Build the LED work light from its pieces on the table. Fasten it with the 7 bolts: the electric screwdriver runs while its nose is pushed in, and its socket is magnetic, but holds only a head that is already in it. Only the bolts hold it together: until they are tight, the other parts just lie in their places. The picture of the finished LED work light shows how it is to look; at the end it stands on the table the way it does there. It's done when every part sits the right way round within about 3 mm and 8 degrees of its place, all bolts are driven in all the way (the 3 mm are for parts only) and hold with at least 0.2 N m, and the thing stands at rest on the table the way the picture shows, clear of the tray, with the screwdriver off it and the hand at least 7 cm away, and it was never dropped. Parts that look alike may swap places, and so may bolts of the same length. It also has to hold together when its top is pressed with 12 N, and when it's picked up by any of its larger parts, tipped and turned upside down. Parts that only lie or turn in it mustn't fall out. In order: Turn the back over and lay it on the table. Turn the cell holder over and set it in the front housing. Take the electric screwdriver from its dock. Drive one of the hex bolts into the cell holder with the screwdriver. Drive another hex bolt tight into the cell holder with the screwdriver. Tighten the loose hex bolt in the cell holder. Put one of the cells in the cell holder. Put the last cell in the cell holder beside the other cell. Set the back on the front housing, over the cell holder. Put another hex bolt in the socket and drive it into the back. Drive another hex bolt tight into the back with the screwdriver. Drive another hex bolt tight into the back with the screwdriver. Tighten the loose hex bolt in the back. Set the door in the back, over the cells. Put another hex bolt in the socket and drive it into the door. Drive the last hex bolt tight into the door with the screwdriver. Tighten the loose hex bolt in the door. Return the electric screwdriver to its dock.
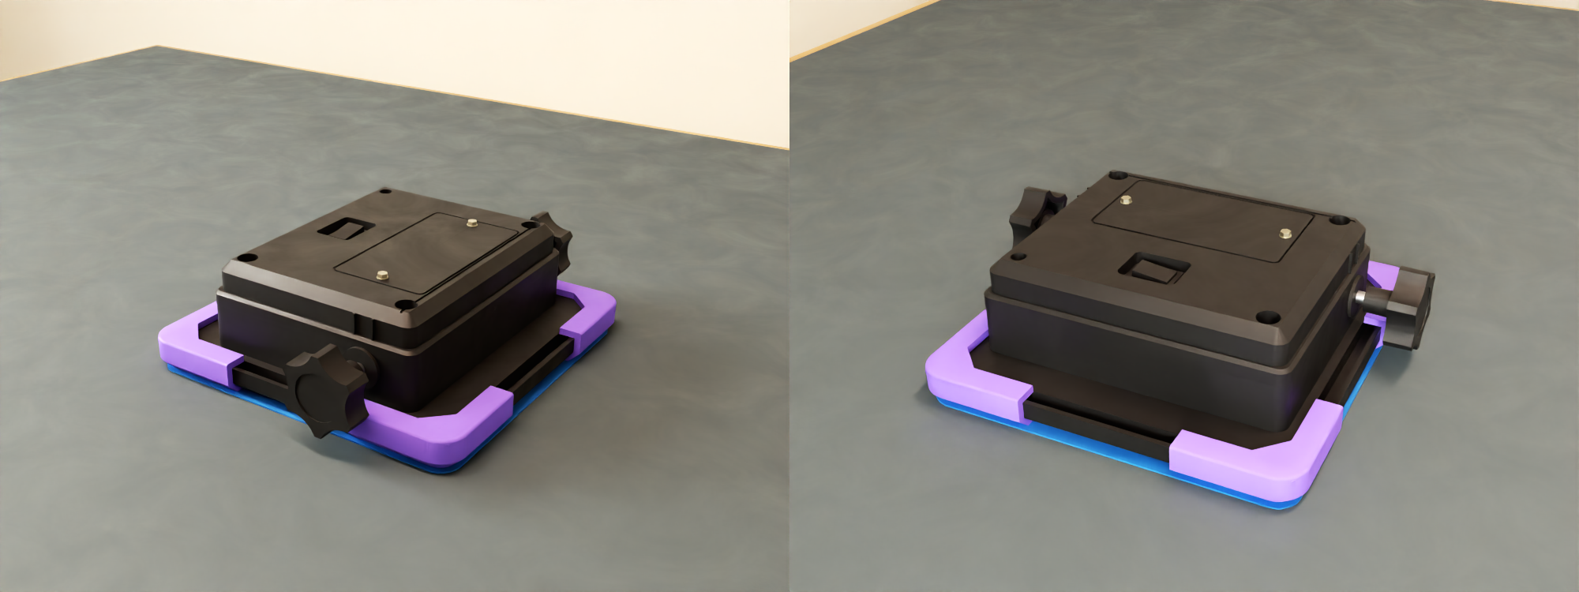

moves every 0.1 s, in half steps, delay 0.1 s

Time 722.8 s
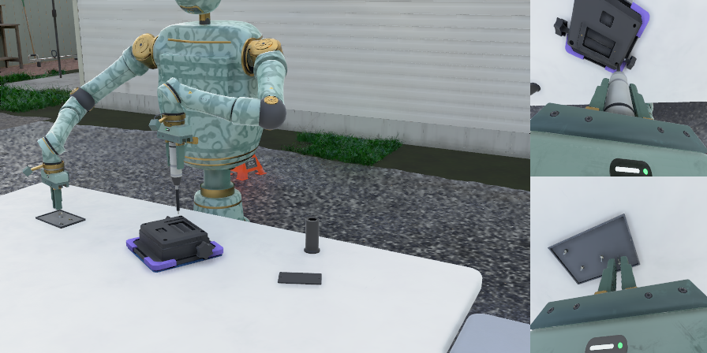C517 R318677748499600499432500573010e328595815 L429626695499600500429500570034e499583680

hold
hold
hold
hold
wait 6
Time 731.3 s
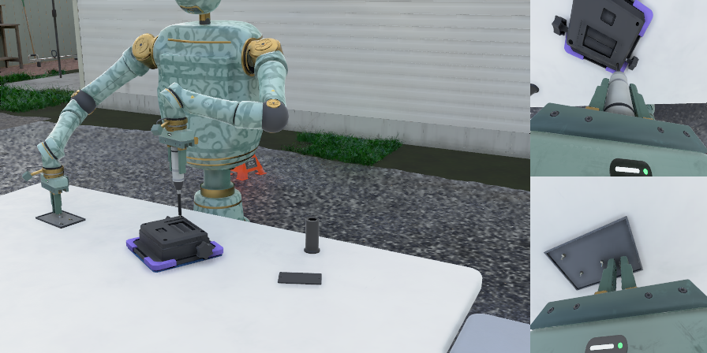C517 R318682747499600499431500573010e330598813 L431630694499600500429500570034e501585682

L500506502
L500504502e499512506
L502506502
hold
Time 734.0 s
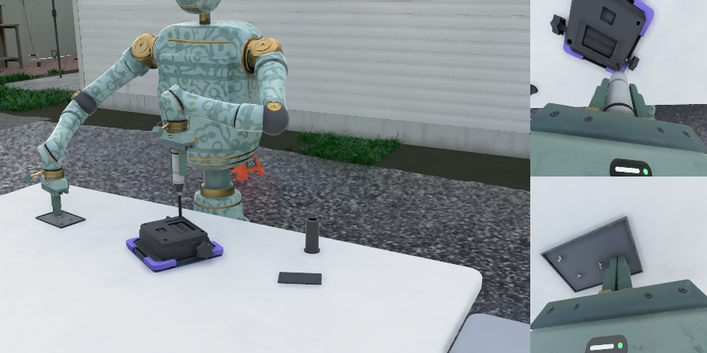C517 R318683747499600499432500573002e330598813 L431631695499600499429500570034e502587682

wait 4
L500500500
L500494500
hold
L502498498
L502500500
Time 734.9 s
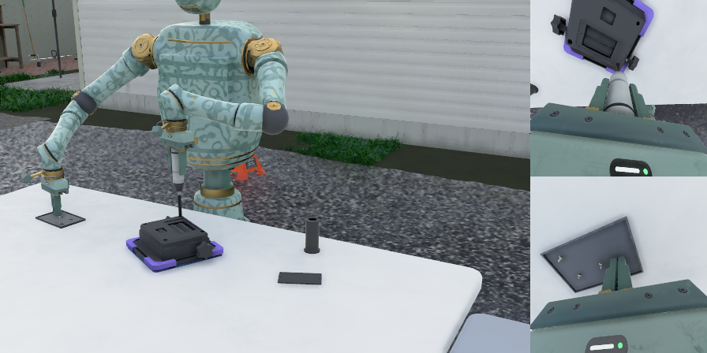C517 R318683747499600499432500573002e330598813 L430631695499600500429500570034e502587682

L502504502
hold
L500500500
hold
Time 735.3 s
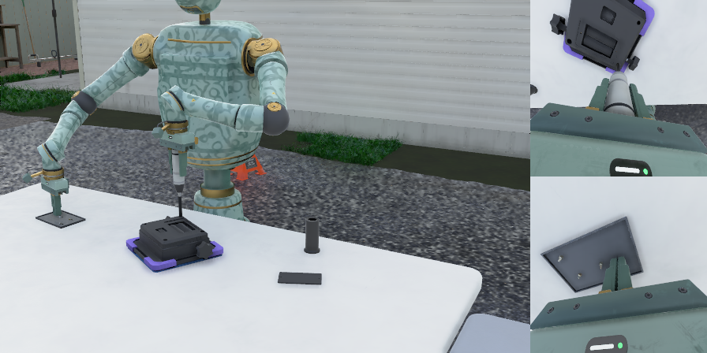C517 R318683747499600499432500573002e330598813 L431632695499600500429500570034e502587683

hold
hold
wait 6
L500502502
L500506502
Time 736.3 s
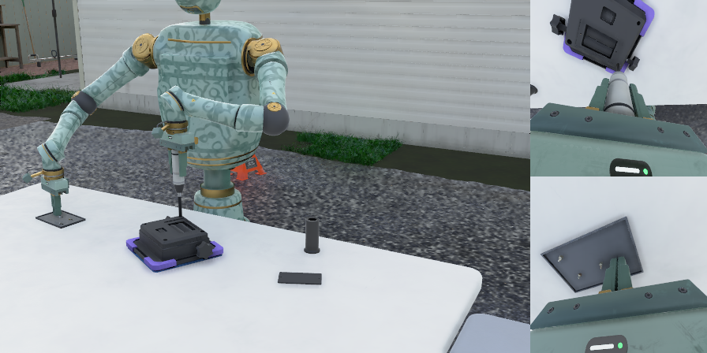C517 R318683747499600499432500573002e330598813 L431632694499600499429500570034e502588683

L500508502
L500506500
L500504500
L502504502
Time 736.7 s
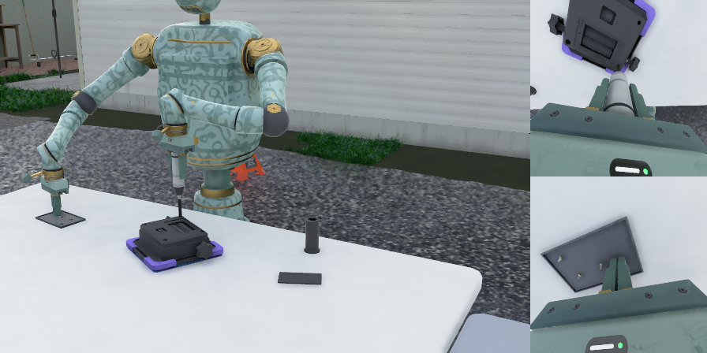C517 R318683747499600499432500573002e330598813 L430634694499600500429500570034e502589683

L502502502
hold
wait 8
R502496500
R500482502 L500500502
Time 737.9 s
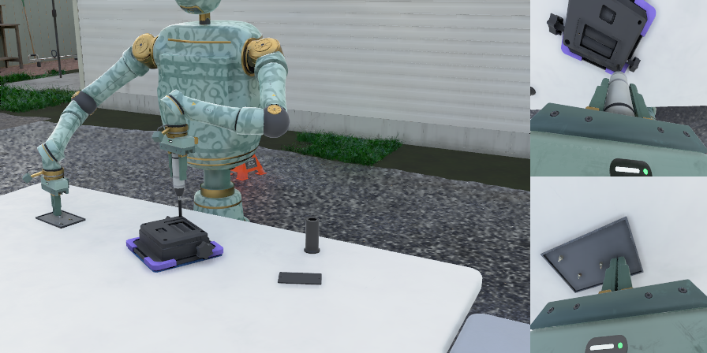C517 R318683747499600499432500573002e330598813 L431634694499600499429500570034e502589684

R500464502 L500504500
R500448502 L498508502
R504438499 L498508502
R512432498501502496500 L500508502
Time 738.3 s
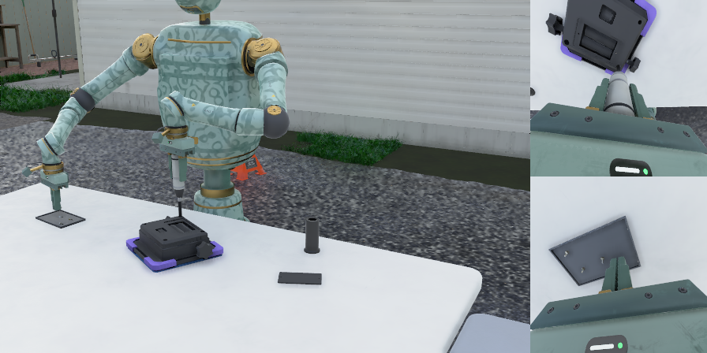C517 R318674748499600499431500573002e327594816 L430636694500600499429500570034e501590684

R523438493502506488500 L500510500
R555456483505514477500
R584476473509522465500 L500506498
R605490472510526459500
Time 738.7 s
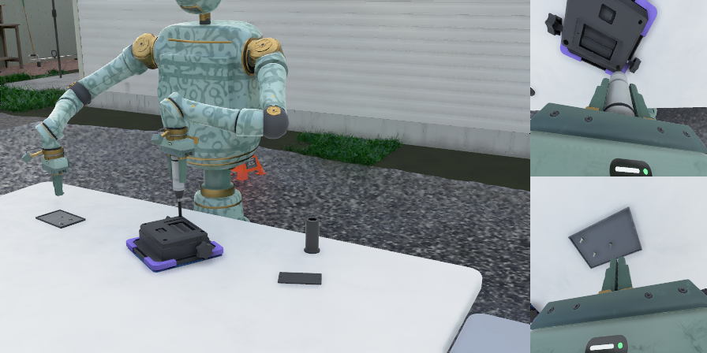C517 R326663745510600500437506578002e326591814 L430636694500600499429500570034e501590684

R609494473508526457500 L502506500
R611494471508526457500e520528472 L504506503
R613492469508526457500 L501506504
R613492469508526459500
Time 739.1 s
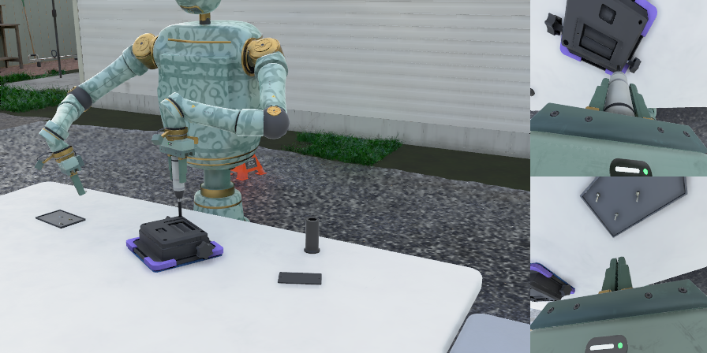C517 R349662739540592502457517589002e329596808 L431636694499600499429500570034e502590684

R609490469510526459500
R608490466508526457500 L498504502
R608490466508528457500
R604488466508528459500 L498506500
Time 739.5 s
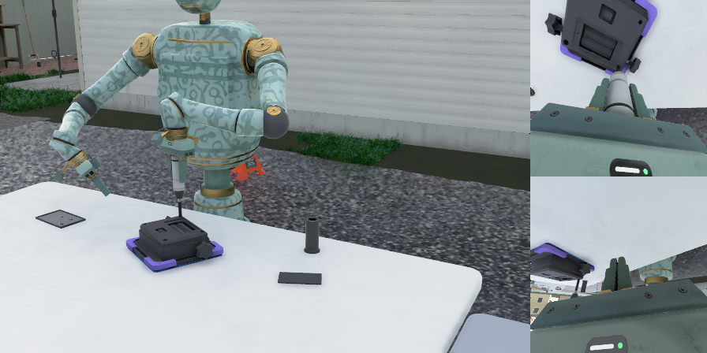C517 R372660732565576497480520596002e334603804 L430636694500600499429501570034e501590684

R602488466508526459500 L500506500
R602488464508526457500
R602488464508528457500e553548497 L502504502
R600488463508528459500 L502502502
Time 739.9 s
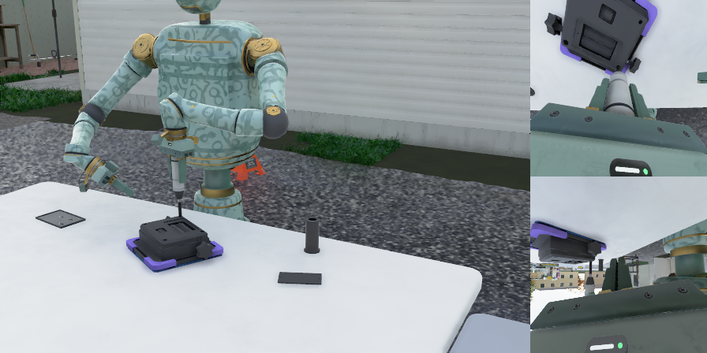C517 R393657725584553487505516599002e343611801 L430637694500600499429500570034e501590684

R598488465507528461500 L500500502
R590490466507526463500
R581490471507522467500 L500502500
R562494476504518474500
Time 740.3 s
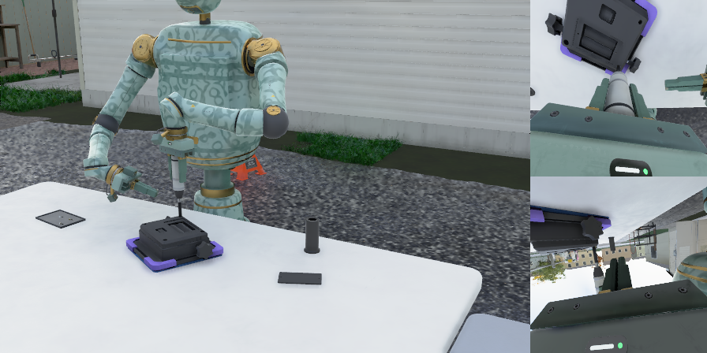C517 R413655718592529473526506596002e356619801 L430636694500600499429500570034e501590684

R543496484502514482500
R521498491501508490500
hold
hold
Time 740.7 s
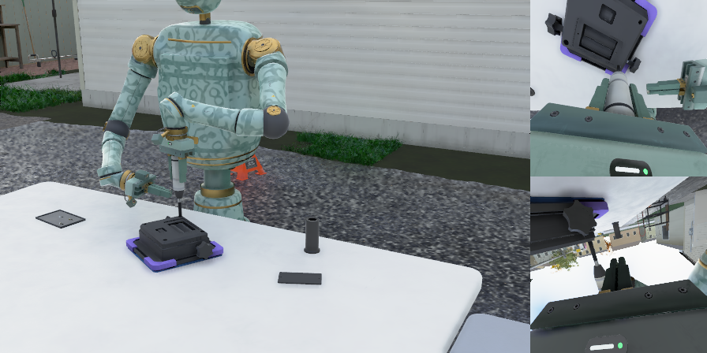C517 R421654715592519466534501594002e361622801 L430636694500600499429500570034e502590684

hold
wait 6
L500500502
L502494500
L502482500
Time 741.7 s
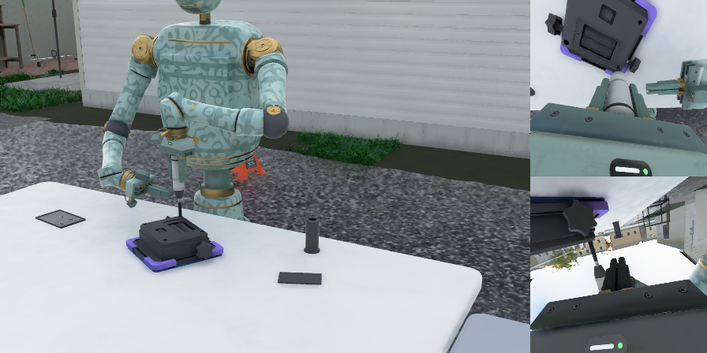C517 R421654714592519466534501594002e361622801 L430636694499600499429500570034e502590684

L500466500
L500448500
L500430502e491456479
L499418504500498500500
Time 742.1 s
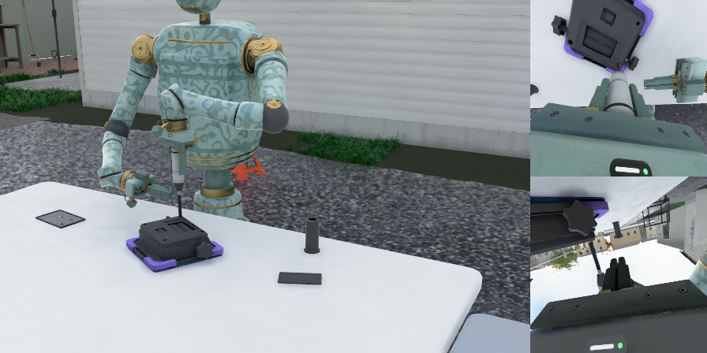C517 R421654714592519466534501594002e361622801 L431626694499600499429500570034e501583681

L496414516500490500500
L486422530500476498500
L469444552500458498500
L456468567500444500500e430454494
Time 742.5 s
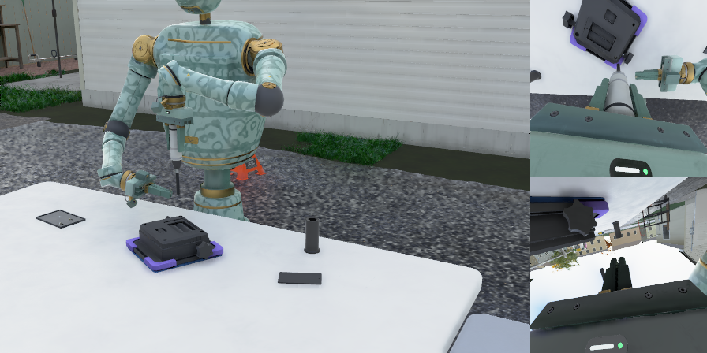C517 R421654714592519466534501594002e361622801 L427611700500600499418500557034e494569676

L456486569500444500500
L466496558500452500500
L481510536502472500500
L492516517502488502500
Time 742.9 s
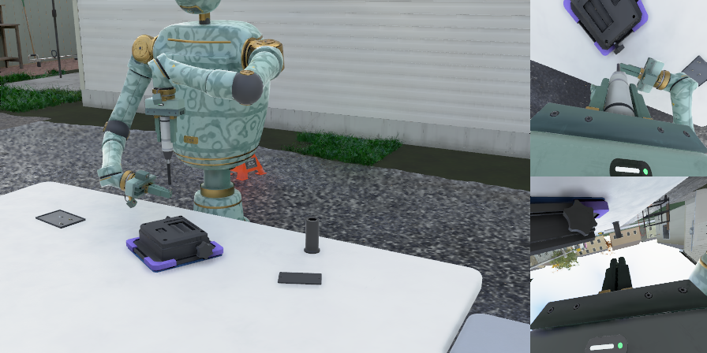C517 R421654715592519466534501594002e361622801 L420611712500600499404501527034e482564677

L499512506
hold
hold
L500496500
hold
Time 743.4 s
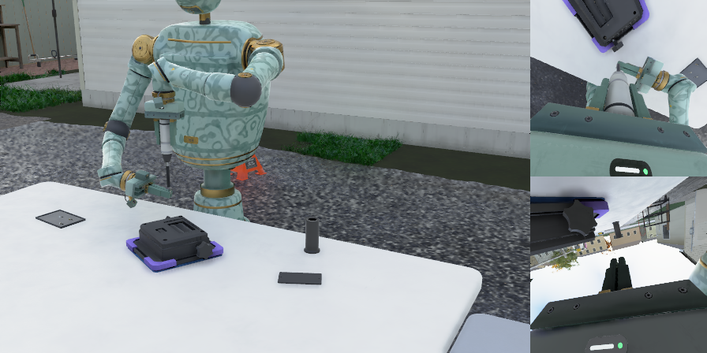C517 R421654715592519466534501594002e361622801 L420613712500600499403500526034e482566677

hold
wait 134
L502500502
L503504505
L505508507
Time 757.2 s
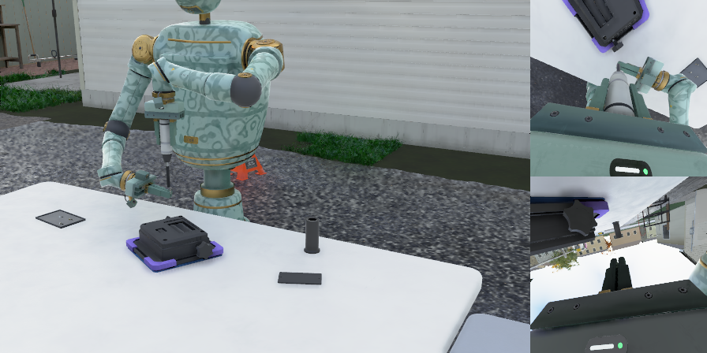C517 R421654714592519466534501594002e361622801 L420613713500600499403500526034e482566677

L505508507
L503506506
L503504505
L501504504
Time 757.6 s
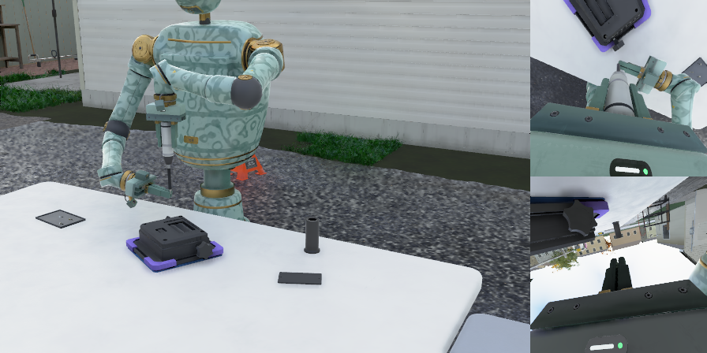C517 R421654714592519466534501594002e361622801 L421615714500600499403500526034e483567677

L500504502
L500504502500510500500e497514504
L500504500500532500500
L500502500500548500500
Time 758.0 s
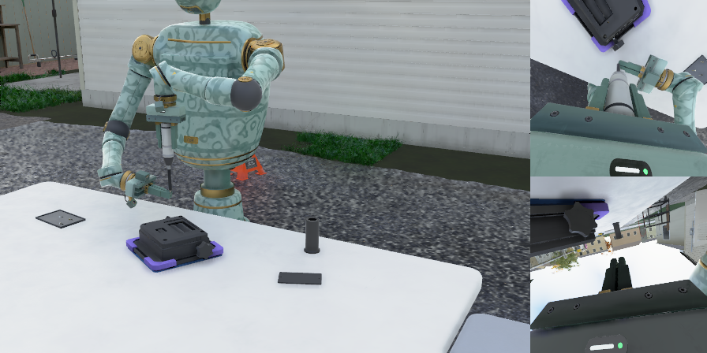C517 R421655715592520466534501594002e360622801 L421616714500600499406500535034e483570678

L502502502500554500500
L502502502498556500500e501526506
L502502502498556500500
L502502500500554500500
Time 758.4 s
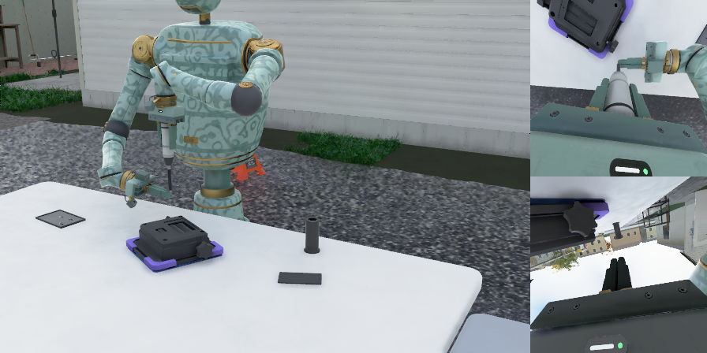C517 R421655715592520466534501594001e360622801 L421616714499600499427500569034e483574679

L502502500500556500500
L504502501500556500500
L502502502500554500500e501524508
L502502502500554498500
